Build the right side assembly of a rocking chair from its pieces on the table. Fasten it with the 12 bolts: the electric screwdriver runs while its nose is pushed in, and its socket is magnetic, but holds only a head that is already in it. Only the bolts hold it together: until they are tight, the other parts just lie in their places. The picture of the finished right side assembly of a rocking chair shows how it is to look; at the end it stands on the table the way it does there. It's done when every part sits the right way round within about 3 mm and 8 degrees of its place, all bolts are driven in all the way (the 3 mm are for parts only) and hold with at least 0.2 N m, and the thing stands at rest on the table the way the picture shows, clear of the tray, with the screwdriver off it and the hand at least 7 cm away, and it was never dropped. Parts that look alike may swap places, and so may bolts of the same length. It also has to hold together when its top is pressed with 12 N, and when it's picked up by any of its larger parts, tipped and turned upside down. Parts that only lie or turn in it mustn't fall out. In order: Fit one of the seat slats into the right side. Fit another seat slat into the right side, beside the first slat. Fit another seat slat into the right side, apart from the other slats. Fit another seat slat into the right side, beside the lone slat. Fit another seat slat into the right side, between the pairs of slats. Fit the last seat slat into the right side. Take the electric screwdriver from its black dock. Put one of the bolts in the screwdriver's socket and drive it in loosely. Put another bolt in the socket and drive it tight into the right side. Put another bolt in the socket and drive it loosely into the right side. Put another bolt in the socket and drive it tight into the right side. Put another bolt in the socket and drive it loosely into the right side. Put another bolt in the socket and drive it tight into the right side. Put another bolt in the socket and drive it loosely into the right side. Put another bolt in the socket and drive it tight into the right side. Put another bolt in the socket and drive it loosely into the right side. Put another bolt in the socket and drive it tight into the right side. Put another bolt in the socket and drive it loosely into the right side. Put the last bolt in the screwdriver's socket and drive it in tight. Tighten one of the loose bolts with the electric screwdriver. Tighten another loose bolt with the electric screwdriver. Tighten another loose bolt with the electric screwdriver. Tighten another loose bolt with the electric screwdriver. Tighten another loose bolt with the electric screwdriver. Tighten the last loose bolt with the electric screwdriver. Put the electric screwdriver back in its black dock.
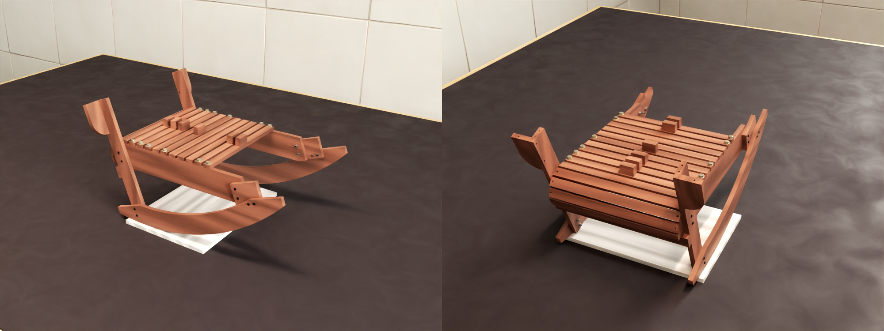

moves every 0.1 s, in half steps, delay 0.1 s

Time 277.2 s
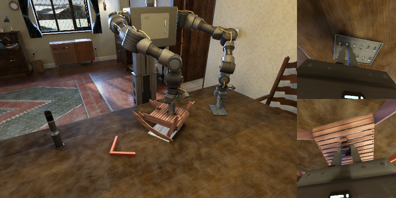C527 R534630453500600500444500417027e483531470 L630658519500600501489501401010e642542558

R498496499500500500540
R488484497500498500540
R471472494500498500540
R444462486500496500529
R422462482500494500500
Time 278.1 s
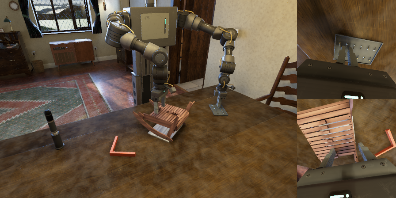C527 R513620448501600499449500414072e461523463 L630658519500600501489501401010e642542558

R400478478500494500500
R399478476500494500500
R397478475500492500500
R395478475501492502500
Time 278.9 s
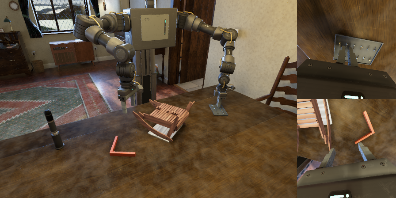C527 R471613439500600500458500409072e425514465 L630658519500600501489501401010e643543558

R398486478500494500500
R397480473500494500500
R397480473499492502500
R399480476499492502500
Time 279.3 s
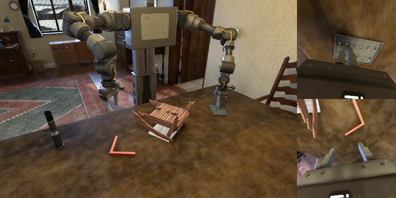C527 R450609433501600500462500407072e410510470 L630658519500600501489501401010e642542558

R398482478500494500500
R395484481500494500500
R396482485500492500500
R394482487499492502500
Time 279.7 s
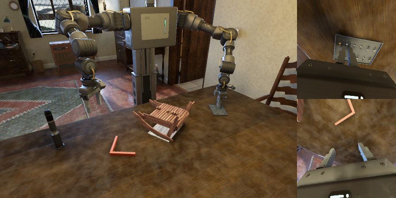C527 R429605429501600500467500405072e399509475 L630658519500600501489501401010e643542558

R398482486499494502500
R399482484500494500500
R397482488500494500500
R397480488500492500500
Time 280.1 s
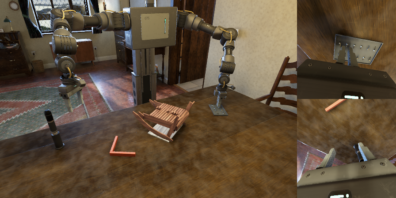C527 R408601426501600500472500404072e392508480 L630658519500600501489500401010e643542558

R397482490499492502500
R399484488499492502500
R405492490499494502500
R420506490500496500500
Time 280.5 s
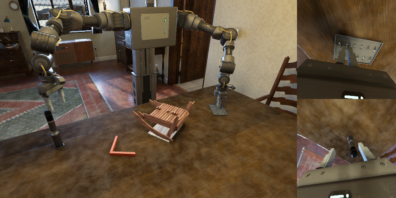C527 R387598424501600500478500403072e390507482 L630658519500600500489500401010e643542558

R454538495
R484564498499498502500
R498578499
R502574501
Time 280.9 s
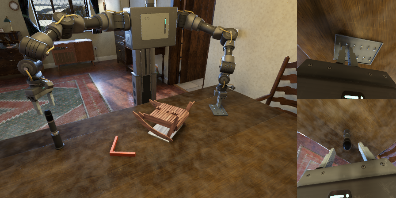C527 R376602423501600500480500402072e393513479 L630658519500600501489500401010e643542558

R500560500
R501548498
R501536498
R500528500
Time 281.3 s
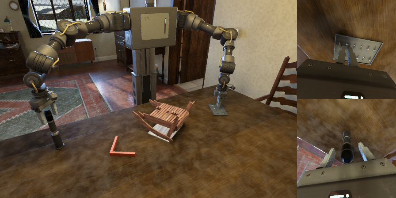C527 R376617422500600500480500402072e397522477 L630658519500600501489501401010e643542558

hold
hold
R500500500
R500500500
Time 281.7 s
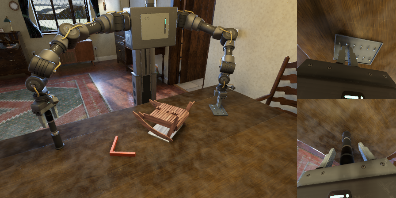C527 R376621422500600500480500402072e398525477 L630658519500600501489501401010e642542558

hold
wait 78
R500500500500500500478 L500502500498498499500
R500502500 L500508500498496499500
R500502500500500500460 L500510500500496500500
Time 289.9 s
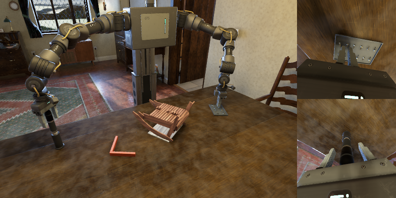C527 R376621422500600500480500402072e398525477 L630658519500600500489500401010e643542558

R500502500500500500460 L498510499500496500500
R500500500500500500460 L498508499
R500500500500500500460 L500506500
R500498500500500500469 L500504500
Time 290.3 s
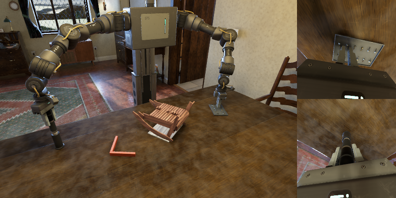C527 R376622422500600500480500402031e398525477 L630660519500600500492500400010e642544558

L500506500
R500490500 L500506500
R500472500
R500448500 L500502500
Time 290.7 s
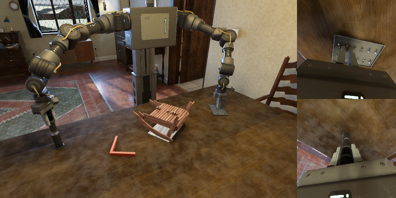C527 R376621422500600500480500402031e398525477 L630661518500600500492500400010e641544558

R501428502
R503418503
R503414503
R512418501
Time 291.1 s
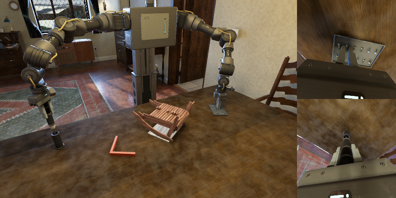C527 R376609422500600500480500402031e394516479 L630661518500600500492500400010e641544557

R524426503502502499500
R550436506503504497500
R580450510501506496500
R603462512502508494500
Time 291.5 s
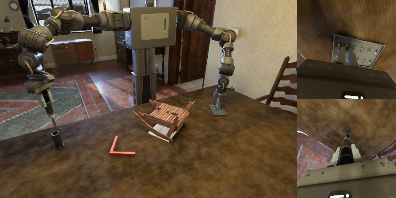C527 R380594423501600501479501402031e391506481 L630661518500600500492500400010e641544557

R613470513502508492500
R615472513502508492500
R612472515502508492500
R609472518504508493500
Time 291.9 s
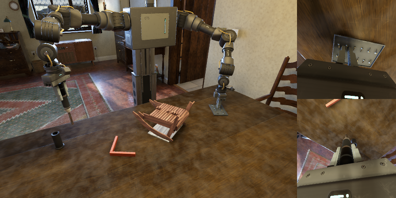C527 R402587425505600501474502404031e389503483 L630661518500600500492500400010e641544557

R608470522504508493500e517480490
R609472524504508493500
R609472526502508492500e520478489
R608472530502508492500
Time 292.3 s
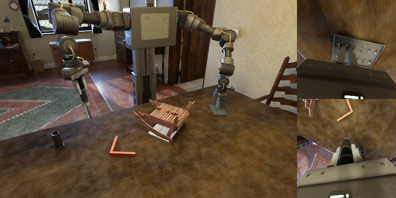C527 R421582429509600503469505405031e392499481 L630661518500600500492500400010e641544557

R607472532504508493500e526472489
R602474537504506493500
R603472539504506493500
R604470544504508493500e532482484
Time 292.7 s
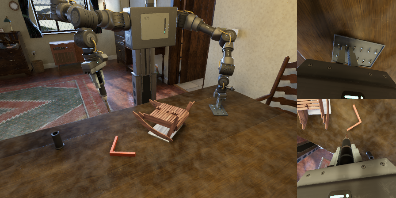C527 R443577435513599504464509407031e397495479 L630661518500600500492500400010e641544557

R604470544504508493500
R602468543504508493500
R600468545504508493500
R599468546504508493500
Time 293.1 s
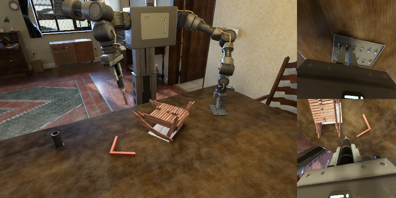C527 R464571443518598505460512409031e404491475 L630661518500600500492500400010e641544557

R597470546504506495500e550480483
R597470546505506495500
R598470544504508493500
R597472546504508493500
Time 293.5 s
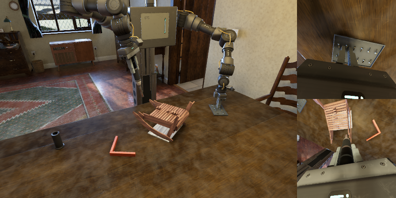C527 R486565454522597507455516412031e415488471 L630661518500600500492500400010e641544557

R597472546504508493500e564482487
R597472548504506493500
R599470548504506493500
R598468550505508495500
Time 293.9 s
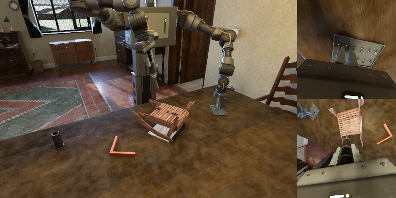C527 R504560462527596508451520415031e427485468 L630661518500600500492500400010e641544557

R601466549505508495500
R599468548504508493500e579480501
R593470547504506493500
R578474539504506495500
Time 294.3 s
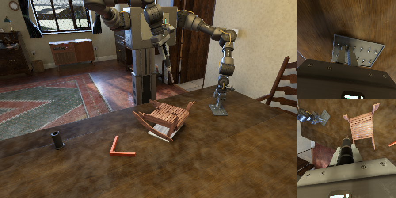C527 R527553473531595510447526419031e444481467 L630661518500600500492500400010e641544557

R558480529
R533490515501502498500
R513494506
hold
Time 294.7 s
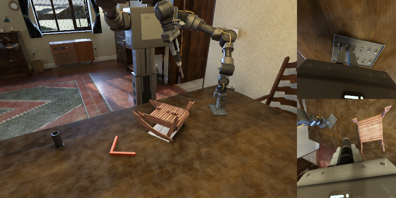C527 R539549479533594510445528421031e455479468 L630661518500600500492500400010e641544557

R498498499501500498500
R500498500
hold
hold
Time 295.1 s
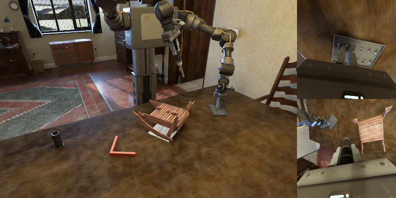C527 R540549480534593510446529421031e455480468 L630661518500600500492500400010e641544557

hold
hold
hold
hold
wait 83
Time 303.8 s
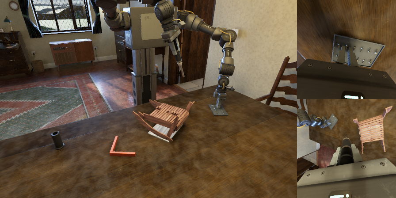C527 R540549480534593510446528421031e455480468 L630661518500600500492500400010e641544557

hold
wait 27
L502502501500500500490
hold
hold
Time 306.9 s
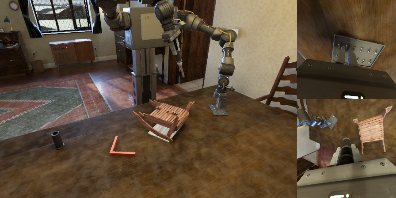C527 R540549480534593510446528421031e455480468 L630661518500600500492500400007e641544557

hold
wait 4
L500500500
L500496500
L500490500
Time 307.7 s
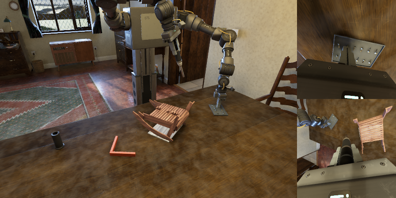C527 R540549480534593510446528421031e455480468 L630661518500600500492500400002e641544557

L502484501
L500484500
L500490500
hold
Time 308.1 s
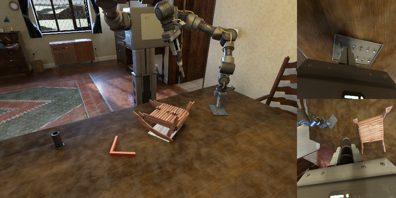C527 R540549479534593510446528421031e455480468 L630659518500600500492500400002e642543558

hold
hold
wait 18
L498496499
L496484501498502499500
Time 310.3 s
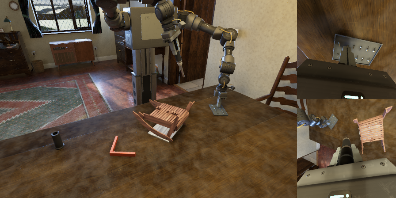C527 R540549479534593510446528421031e455480468 L630658518500600500492500400002e642542558

L490470499496510501500
L475460493488528505500
L459456484478548511500
L443452480470562510500
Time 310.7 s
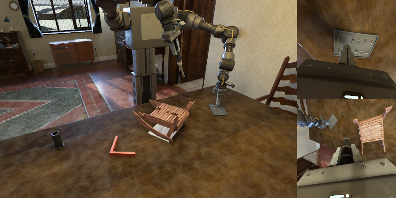C527 R540549479534593510446529421031e455480468 L627652517498600494479494402002e645539560

L436452478466568509500
L432450477463570504500e525488542
L432448477460568501500
L434448477457566498500
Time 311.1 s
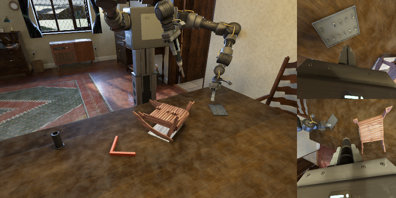C527 R540549479534593510446529421031e455480468 L614642513486596475438472427002e650534567

L434448475454566495500
L432448475453564491500
L434448475452560486500e507498519
L434448475449558483500
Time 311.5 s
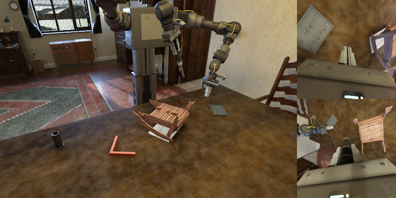C527 R540549480534593510446528421031e455480468 L600631508474585455412459474002e654533574

L434448477447558481500
L432448477446556479500
R501498504 L434446477444552476500
R506504514 L433444479441548473500
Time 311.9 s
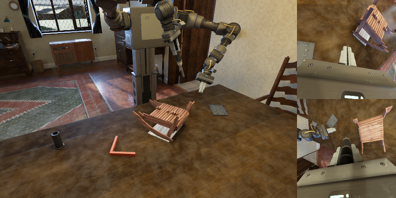C527 R540549479534593510446528421031e455480468 L586620503463570438407473524002e654535577

R517514528 L435444482440544471500e492528500
R531524544 L439446481442538469500
R541528555 L445450482448532471500
R539530553 L460464487459522476500
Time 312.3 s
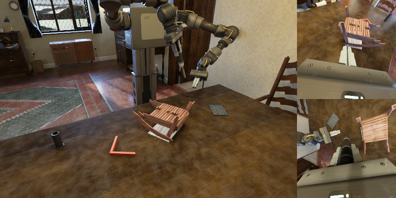C527 R544553486534593510446528421031e459481468 L573609499456551426417508555002e653540576

R532528540 L473476492471514486500
R522526527 L487488496485508494500
R515524514 L494496498
R509522507
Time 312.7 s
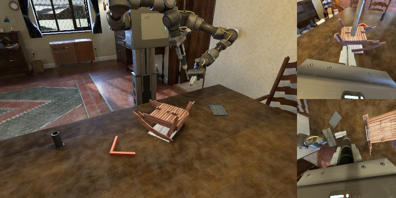C527 R551559493534594510446528421031e468484468 L569605497453542422424525560002e651545576

R507520504
hold
R501502502
hold
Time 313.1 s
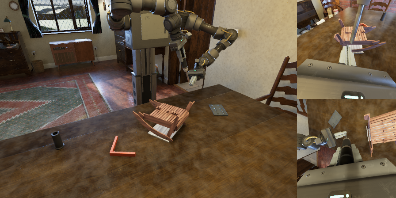C527 R552563494534593510445528421031e471487468 L569605497453542422424525560002e651545576

hold
hold
hold
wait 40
L497498503498500501500
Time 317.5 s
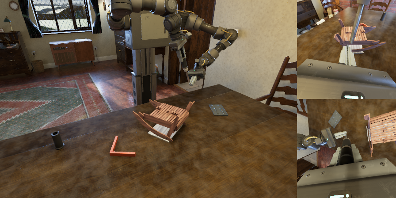C527 R552563494534593510446528421031e471487468 L569605497453542422424525560002e651545576

L495498505496500505500
L492498506496500507500
L493496504
L493494504
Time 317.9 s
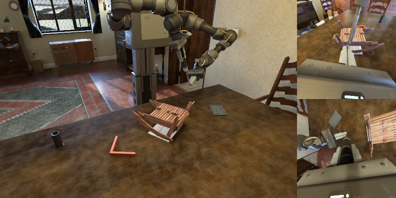C527 R552563494534593510446528421031e471487468 L568605498452539421423524559002e651546577

L493490502
L496492501
L498494499
L498496499
